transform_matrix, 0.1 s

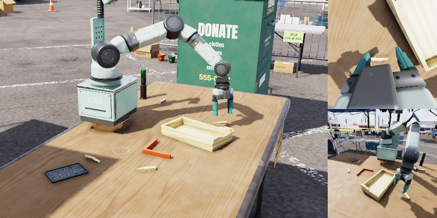R 541 201 92, 10 -10 -99, -68 -73 1, 74. Camera 987 -1631 770, -37 87 -34, 92 39 2
matrix: 0.724 -0.683 0.097 0.541 -0.676 -0.731 -0.097 0.201 0.137 0.005 -0.991 0.092; gripper: 0.074

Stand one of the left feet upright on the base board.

matrix: 0.605 -0.789 0.112 0.524 -0.776 -0.615 -0.140 0.241 0.180 -0.002 -0.984 0.072; gripper: 0.094
